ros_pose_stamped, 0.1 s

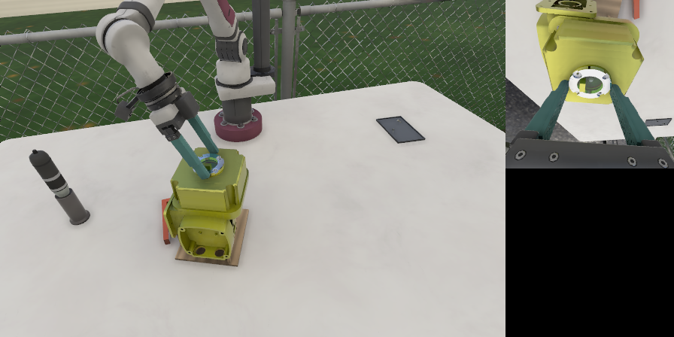R 424 -127 214, 13 37 -92, -93 36 1, 63. Camera 866 -125 561, -74 15 -65, 22 97 -4
pose: {position: {x: 0.4240, y: -0.1273, z: 0.2141}, orientation: {x: -0.555, y: 0.808, z: 0.118, w: 0.161}}
gripper: {position: 0.0628}

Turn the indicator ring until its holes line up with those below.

pose: {position: {x: 0.4239, y: -0.1271, z: 0.2123}, orientation: {x: -0.555, y: 0.808, z: 0.120, w: 0.159}}
gripper: {position: 0.0578}
